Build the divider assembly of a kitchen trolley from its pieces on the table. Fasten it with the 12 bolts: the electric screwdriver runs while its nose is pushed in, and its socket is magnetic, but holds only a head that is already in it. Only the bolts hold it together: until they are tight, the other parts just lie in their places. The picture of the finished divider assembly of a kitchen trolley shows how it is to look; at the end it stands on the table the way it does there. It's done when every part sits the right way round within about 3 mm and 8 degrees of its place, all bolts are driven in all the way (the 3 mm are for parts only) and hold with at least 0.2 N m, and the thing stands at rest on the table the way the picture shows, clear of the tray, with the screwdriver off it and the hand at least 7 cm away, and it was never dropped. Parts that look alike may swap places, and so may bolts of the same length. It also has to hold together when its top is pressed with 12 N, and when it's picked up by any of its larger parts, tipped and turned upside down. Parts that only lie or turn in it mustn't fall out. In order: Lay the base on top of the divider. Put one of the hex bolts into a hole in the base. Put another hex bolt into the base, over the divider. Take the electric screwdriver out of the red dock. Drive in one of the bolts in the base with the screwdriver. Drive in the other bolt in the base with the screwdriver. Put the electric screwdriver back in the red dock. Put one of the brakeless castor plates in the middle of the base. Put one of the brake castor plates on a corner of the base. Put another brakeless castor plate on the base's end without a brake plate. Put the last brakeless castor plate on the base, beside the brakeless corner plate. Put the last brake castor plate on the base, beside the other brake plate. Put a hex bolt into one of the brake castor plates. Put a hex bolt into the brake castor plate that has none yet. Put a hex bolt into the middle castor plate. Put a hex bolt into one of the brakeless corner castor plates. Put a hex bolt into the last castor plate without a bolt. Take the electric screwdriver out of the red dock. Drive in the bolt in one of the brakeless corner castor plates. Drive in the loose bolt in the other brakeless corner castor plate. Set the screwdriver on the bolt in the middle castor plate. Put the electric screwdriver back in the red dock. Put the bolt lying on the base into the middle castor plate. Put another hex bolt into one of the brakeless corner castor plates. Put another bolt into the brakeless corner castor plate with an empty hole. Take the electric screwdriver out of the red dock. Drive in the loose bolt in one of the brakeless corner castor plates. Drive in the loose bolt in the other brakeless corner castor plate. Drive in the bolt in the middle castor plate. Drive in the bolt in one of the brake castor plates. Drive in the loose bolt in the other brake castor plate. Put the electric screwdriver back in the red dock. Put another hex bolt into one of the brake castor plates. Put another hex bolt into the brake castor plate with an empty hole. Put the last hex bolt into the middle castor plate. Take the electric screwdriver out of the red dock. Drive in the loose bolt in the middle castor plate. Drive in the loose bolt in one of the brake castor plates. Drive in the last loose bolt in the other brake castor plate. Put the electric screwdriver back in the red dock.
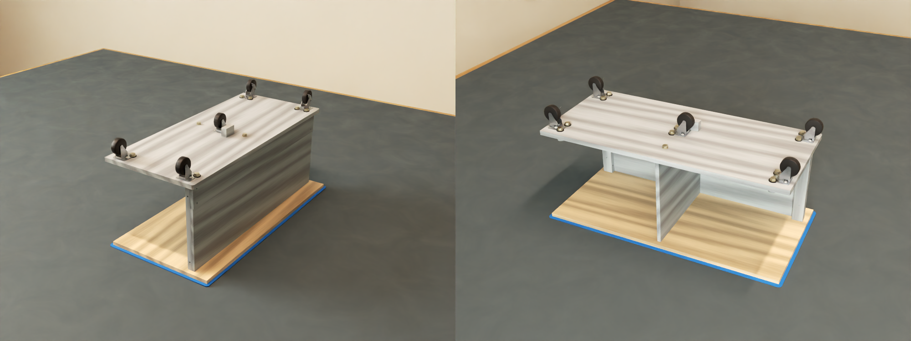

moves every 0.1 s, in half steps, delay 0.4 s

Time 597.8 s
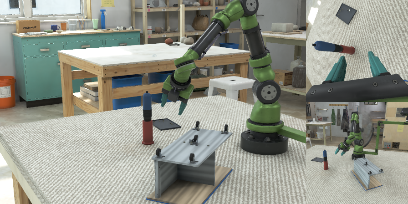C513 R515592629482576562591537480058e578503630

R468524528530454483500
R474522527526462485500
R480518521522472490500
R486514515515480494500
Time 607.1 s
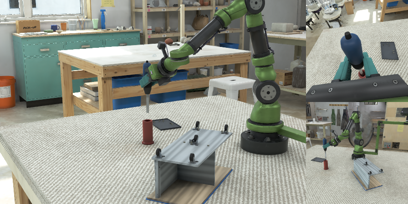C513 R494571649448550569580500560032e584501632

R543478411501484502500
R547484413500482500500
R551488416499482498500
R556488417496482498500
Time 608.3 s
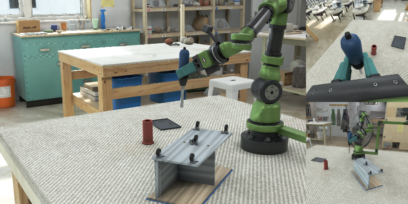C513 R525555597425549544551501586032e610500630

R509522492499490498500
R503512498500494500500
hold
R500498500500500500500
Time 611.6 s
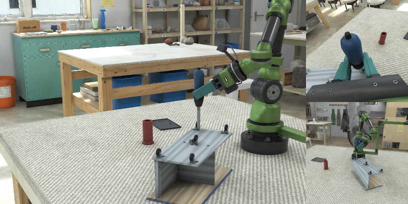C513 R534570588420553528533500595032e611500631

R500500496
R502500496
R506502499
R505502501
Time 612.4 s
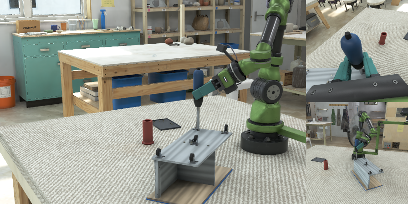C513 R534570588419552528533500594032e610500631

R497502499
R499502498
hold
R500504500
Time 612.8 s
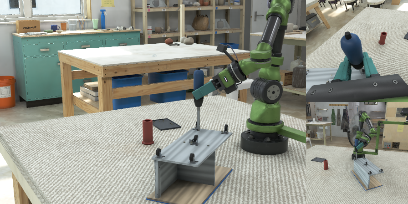C513 R534571588420553527533501595032e611500631

R500506500
R500506500
R500508500
hold
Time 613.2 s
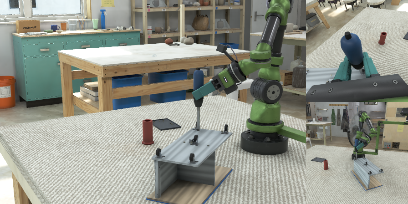C513 R534571588420553528533500594032e611500631

R500508500
hold
hold
hold
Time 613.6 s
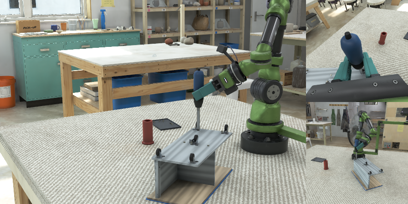C513 R534571588420552528533500594032e610500631

R498508501
hold
hold
hold
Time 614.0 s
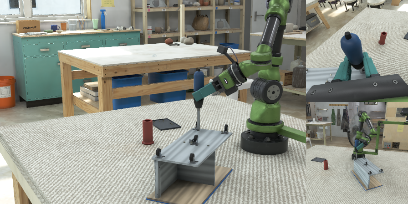C513 R534571588419552528533500595032e610500631

R498508501
hold
hold
hold
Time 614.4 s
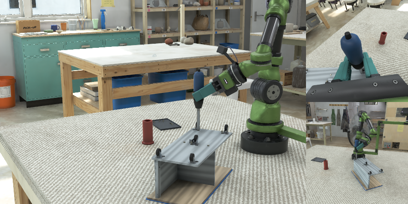C513 R534572588419552528533500595032e610500631

hold
hold
hold
hold
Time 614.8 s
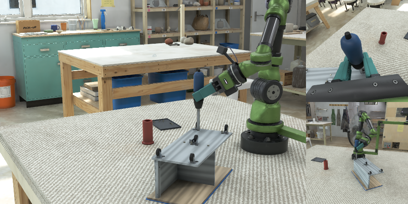C513 R534572588419552528533500595032e609500631

hold
R500506500
hold
R498508501
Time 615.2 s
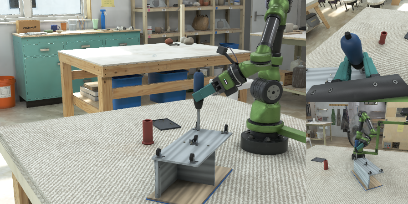C513 R534572588420552528533500595032e609500631

hold
hold
hold
hold
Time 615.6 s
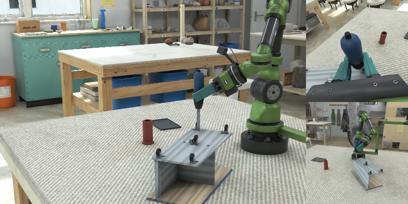C513 R534572588419552528533500595032e609500631

hold
hold
hold
hold
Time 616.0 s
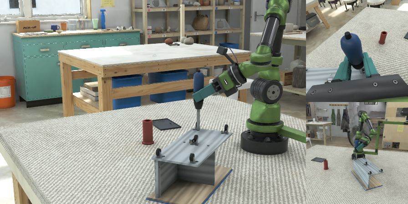C513 R534572588419552528533500595032e609500631

R500508500
hold
hold
hold
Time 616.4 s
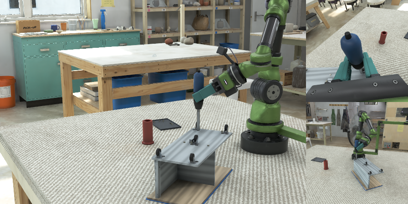C513 R534572588419552528533500595032e609500631

hold
hold
hold
R498508501
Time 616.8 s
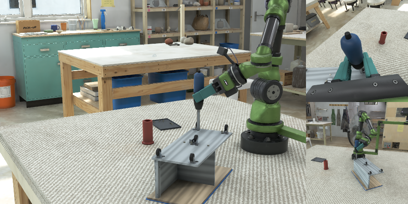C513 R534573588419552528533500595032e609499630

hold
hold
hold
hold
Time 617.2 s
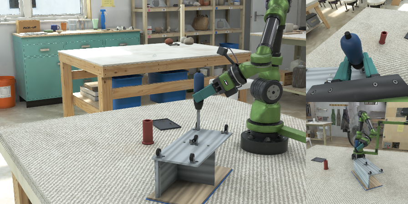C513 R534573588419552528532500595032e609499630

hold
hold
hold
hold
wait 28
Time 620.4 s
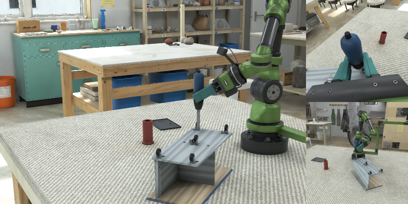C513 R534573588419552528533500595032e609499630

R498504501
R498498501
R498492501
R500486500
R500478500
R500470500
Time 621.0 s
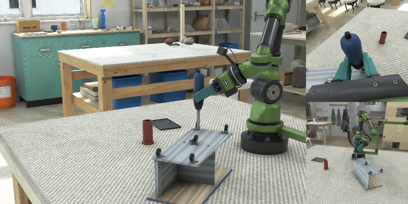C513 R534573588419552528533500595032e609499630

R502470499501506497500
R506468494500514491500
R517468486499518487500
R532470472498518485500
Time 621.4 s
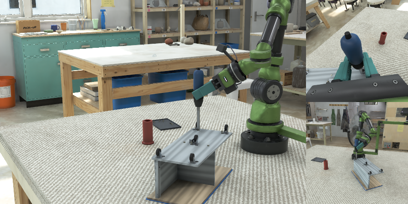C513 R534570588420553528533500595032e612500632

R549478465500510491500
R562490467502498499500
R561502477502490508500
R549514488501486513500
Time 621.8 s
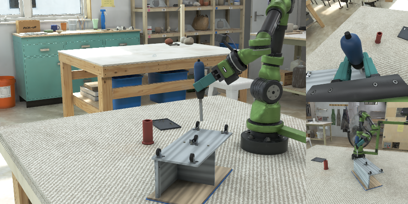C513 R536563587426558534541498591032e611500631

R529522495501486513500
R515524498500488509500
R506522499500490507500
R500522500
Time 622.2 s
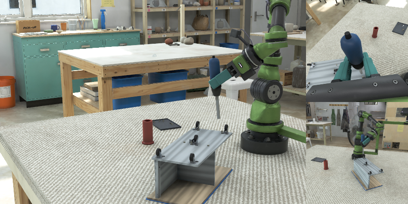C513 R548561580427559535541497591032e609499630

R497520499
R497514499
R500508500
R500506500
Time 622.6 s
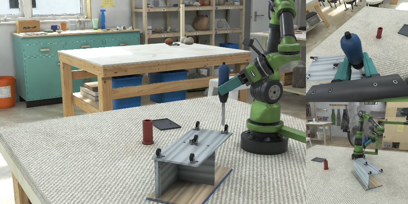C513 R552566579420553528533500594032e611500631

R500504500
hold
R499500498
R500500496
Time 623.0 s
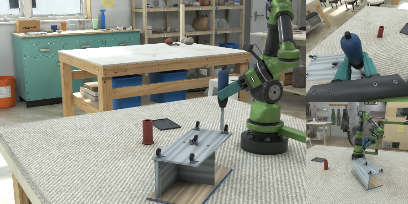C513 R552569579419552527532500595032e608499630

R502498496
R506498499
R505500501
R503500505
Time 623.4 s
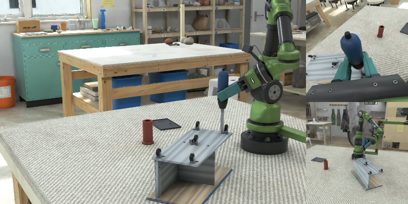C513 R552570579419553528532500595032e607499629

R499502505
R495502503
R494502501
R496502498
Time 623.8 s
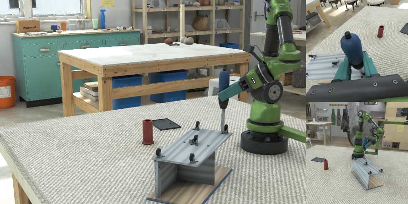C513 R553570579419552528532500595032e606499629

R500502496
R504500495
R505500497
R503500501
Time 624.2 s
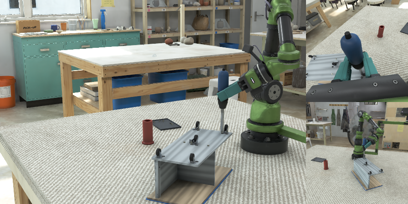C513 R552570579419553527532501595032e607499630

R502500503
R499500505
R498500504
R496500500
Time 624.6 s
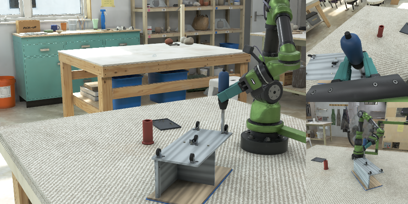C513 R552570579420552528533500595032e606499629

R496500498
R500502496
hold
R502502499
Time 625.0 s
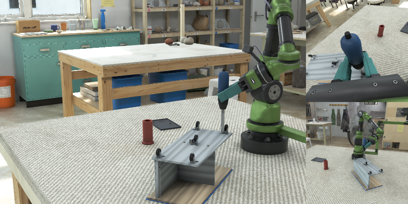C513 R552570579420553527532501595032e607499630

R501502502
hold
R498506501
hold
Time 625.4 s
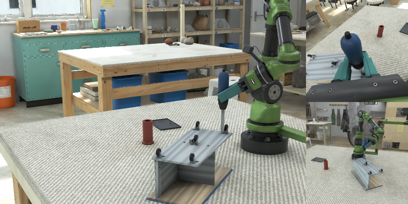C513 R552571579420553528533500595032e605499629

R500506500
R500508500
hold
hold
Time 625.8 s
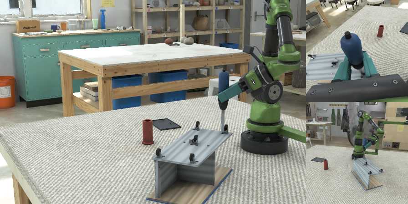C513 R552571579419552528533500595032e606499629

R498506501
R498508501
hold
hold
